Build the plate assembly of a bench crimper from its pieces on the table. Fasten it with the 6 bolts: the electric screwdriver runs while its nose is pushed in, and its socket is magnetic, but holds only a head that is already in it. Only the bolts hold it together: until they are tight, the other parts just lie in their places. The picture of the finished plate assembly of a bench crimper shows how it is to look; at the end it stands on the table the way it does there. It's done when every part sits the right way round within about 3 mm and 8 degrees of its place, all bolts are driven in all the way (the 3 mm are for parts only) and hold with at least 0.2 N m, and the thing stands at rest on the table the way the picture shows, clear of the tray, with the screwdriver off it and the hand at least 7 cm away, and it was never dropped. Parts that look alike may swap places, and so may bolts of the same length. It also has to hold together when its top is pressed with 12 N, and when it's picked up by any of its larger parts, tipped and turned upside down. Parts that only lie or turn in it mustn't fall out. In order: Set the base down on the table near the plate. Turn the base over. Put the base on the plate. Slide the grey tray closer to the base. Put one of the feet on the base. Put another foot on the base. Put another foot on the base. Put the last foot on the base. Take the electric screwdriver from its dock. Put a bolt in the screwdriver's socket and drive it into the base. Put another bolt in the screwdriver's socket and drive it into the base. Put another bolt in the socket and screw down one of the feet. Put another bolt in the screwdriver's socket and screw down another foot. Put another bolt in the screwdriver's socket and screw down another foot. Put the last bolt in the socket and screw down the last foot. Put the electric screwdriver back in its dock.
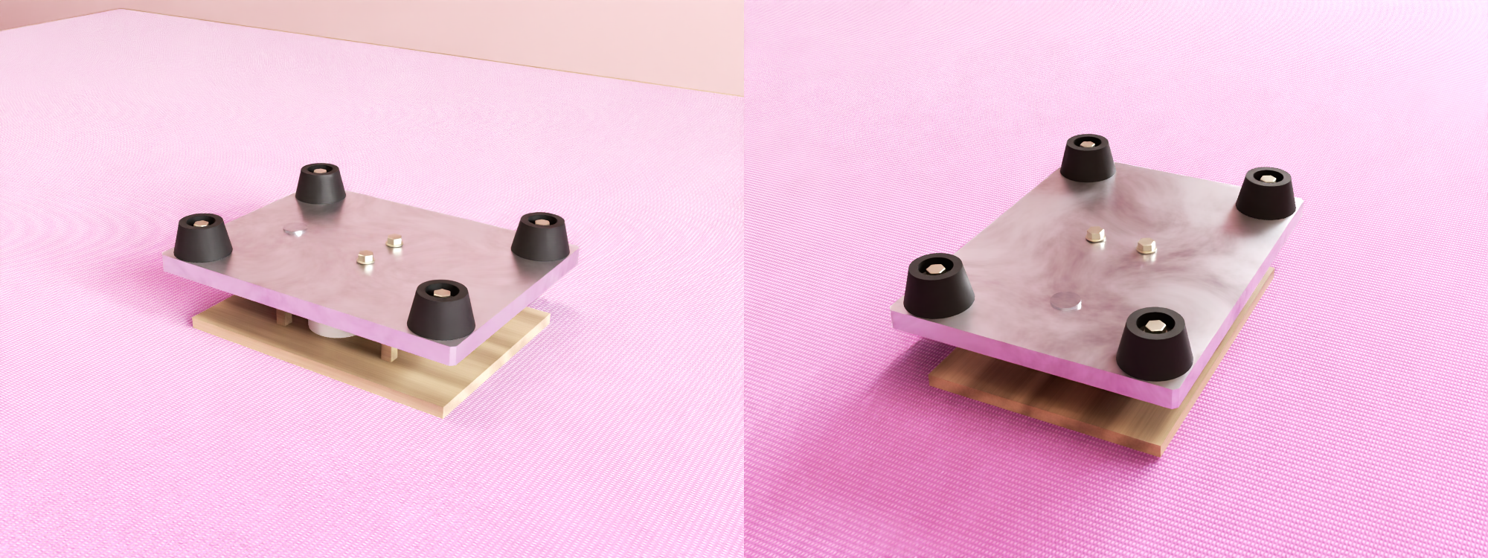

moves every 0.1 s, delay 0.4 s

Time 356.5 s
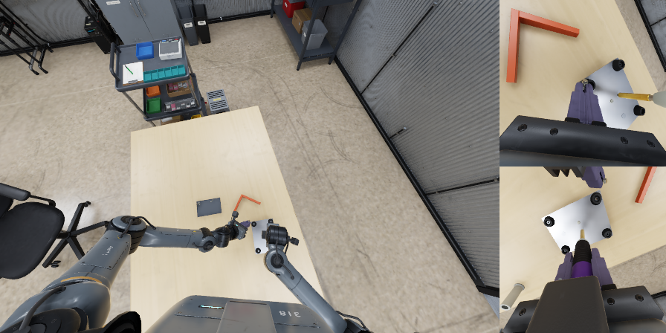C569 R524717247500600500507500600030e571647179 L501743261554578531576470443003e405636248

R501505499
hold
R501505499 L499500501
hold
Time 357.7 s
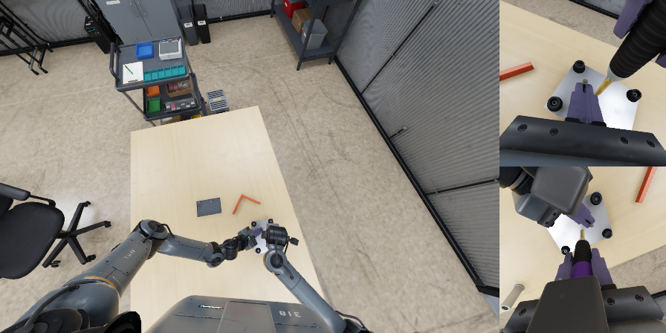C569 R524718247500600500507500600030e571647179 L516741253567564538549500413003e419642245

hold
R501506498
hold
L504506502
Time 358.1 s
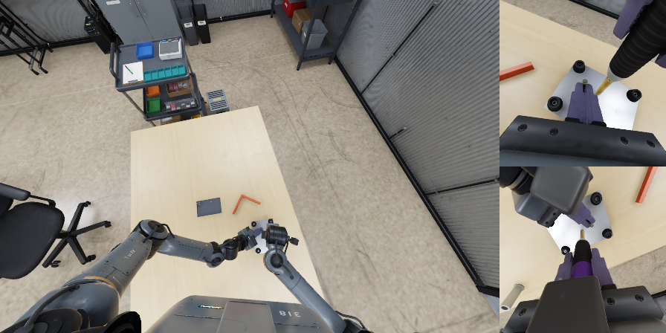C569 R524718247500600500507500600030e571647178 L516741253567564538549500413003e419642245

L509515505
L511518506
L509516504
L505511503
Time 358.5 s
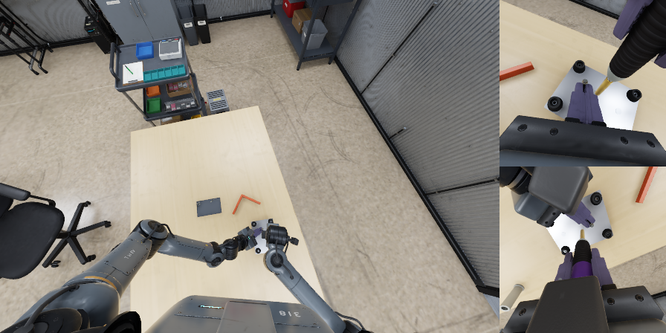C569 R524718247500600500507500600030e570647178 L516741254567564538549500413003e419642245

L501508501
L499506500
L499505499
L499504499
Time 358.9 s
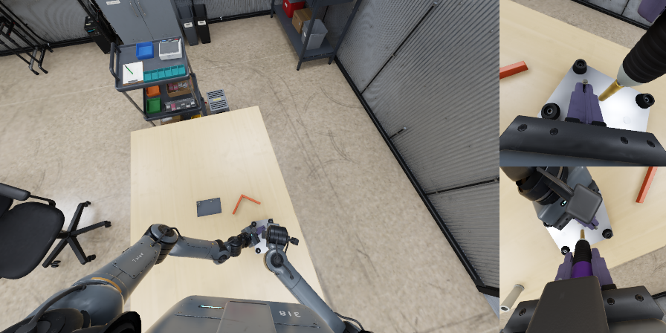C569 R524718247500600500507500600030e570647177 L521748256567564538549500413003e427645242

L499503499
hold
hold
hold
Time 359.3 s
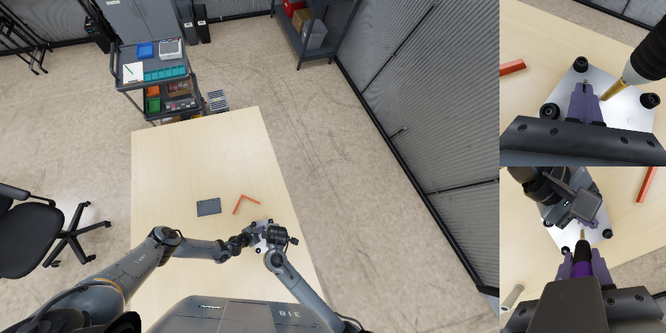C569 R524719247500600500507500600030e570647178 L521750256567564538549500413003e429646241

hold
R501503499
R500499500
R499494500
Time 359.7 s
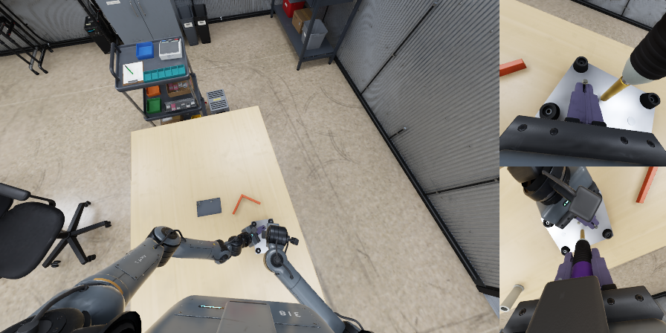C569 R524719247500600500507500600030e569647177 L521750256567563538549500413003e429646240

R499489500
R499483500
R500477501e525500525
R500475501 L498501499
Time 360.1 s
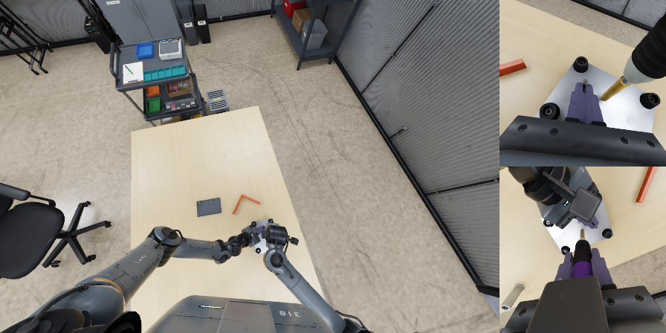C569 R524718247500600499507501600030e571647179 L521750256567563538549500413003e429646240

R501472500 L494491497
R501468500 L489479495
R499461500e531491539 L485472494500501500500
R494457500499500502500 L481473493501503498500
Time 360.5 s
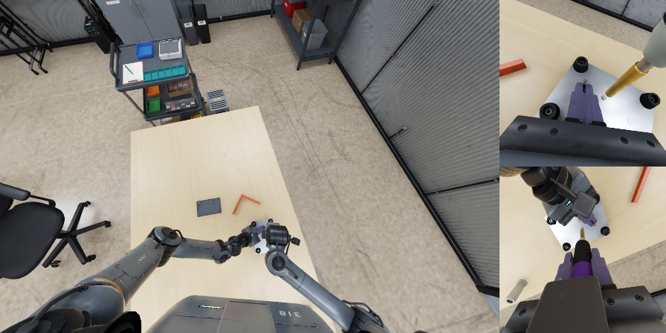C569 R523710247500600500507500600030e580647187 L521750256567564538549500413003e429646240

R480465499499500505500e501499523 L471482491501506495500e463489501
R463474499498500509500 L460491488502510492500
R452484500497500511500 L453494487503511491500e463488493
R451491501497500512500 L455493489503511490500e464489488
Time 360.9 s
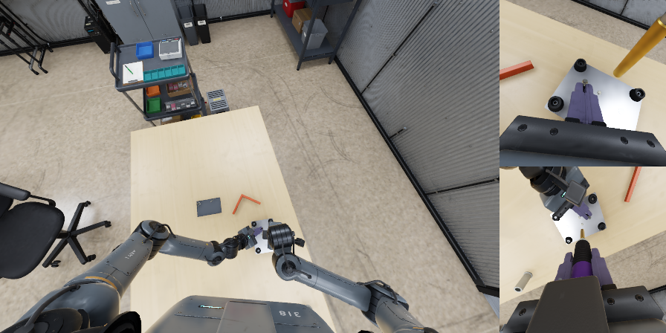C569 R523694247500600500507500600029e594644202 L515741254567564537548500413003e420642245

R451495500498500512500 L456494489503510490500
R455499499498500512500 L456495491504509491500
R470509500499500508500e462505476 L465496493504508493500
R485515501500500504500 L477497495502505494500
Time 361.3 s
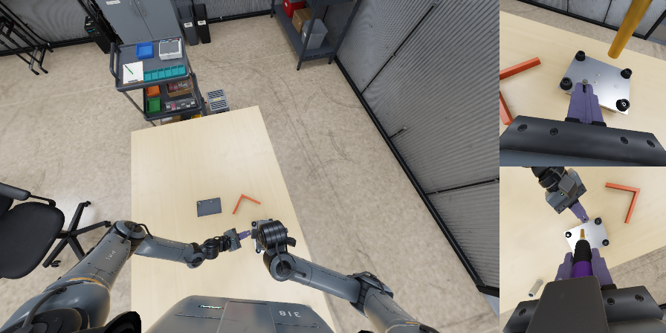C569 R507685247486599496507505600030e587647208 L498736249578555529536499407003e404637245

R496510501 L490498497501502497500
R500503500
hold
hold
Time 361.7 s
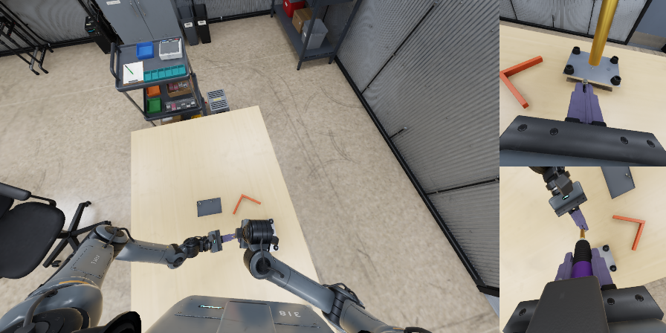C569 R490687246472596493506509599030e568651199 L481734245588543521523501403003e394633241

hold
hold
hold
hold
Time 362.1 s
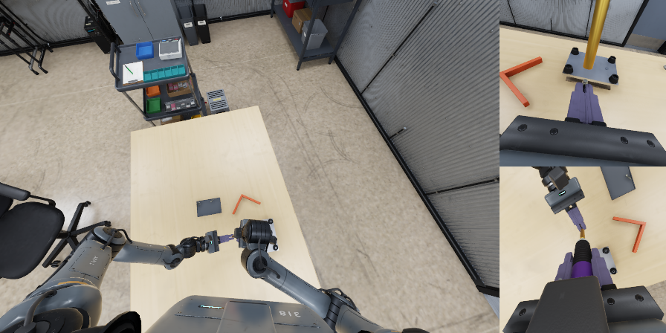C569 R490689247471596493505508599030e564651195 L479733244588542521522501403003e392633240

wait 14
R500504499
R500511498
R500513498
R499510499
R498507500 L500500500
R497507500
R497508499
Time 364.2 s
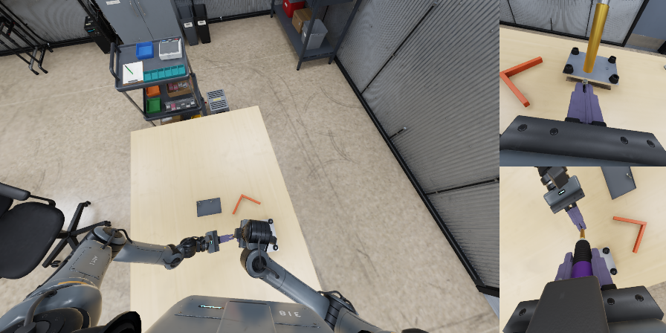C569 R490691246471596493505508599030e562651192 L479733245588542521522501403003e392633240

R498508499
R499507499
hold
hold
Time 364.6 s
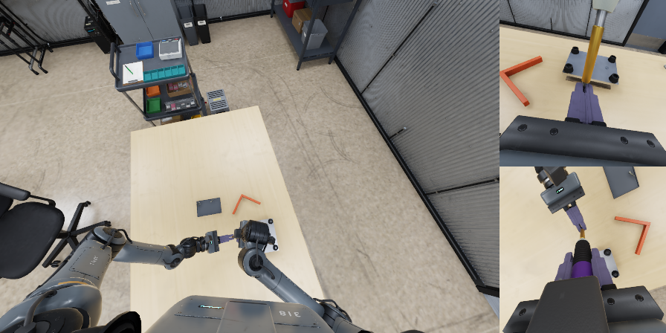C569 R489695246471596493505509599030e557650187 L479734244588543521522501403003e392633240

hold
R500500499
R501498500
R501498500
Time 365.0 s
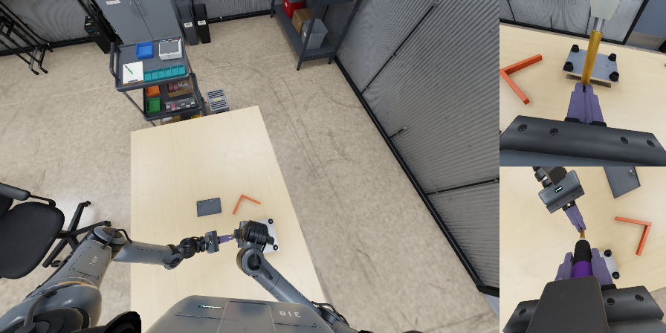C569 R489697246472596494505508600029e555649185 L479734244588543520522501403003e392633240

R500499500
hold
hold
hold
